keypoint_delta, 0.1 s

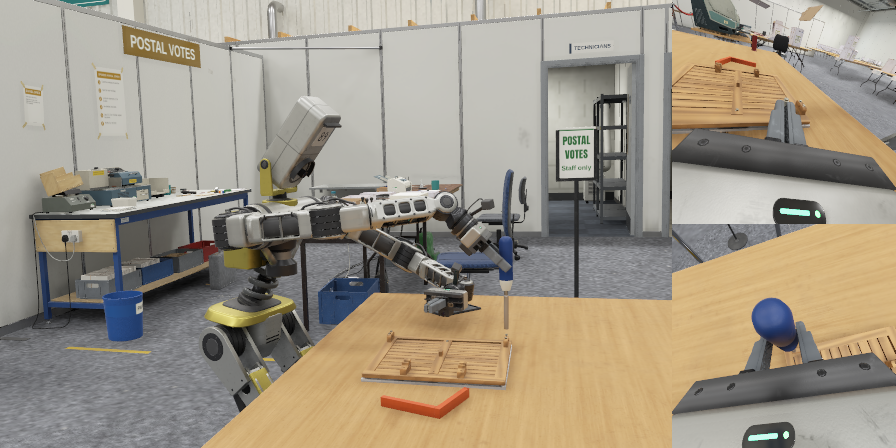R 402 313 1695, 68 69 -23, -33 0 -95, 33. L 232 448 1833, -56 4 -82, -83 0 56, 2. Base. Camera 529, 0 12 99, 100 4 0

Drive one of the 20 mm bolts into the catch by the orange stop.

R500500499497500491503500509 L500500500496500503503500498
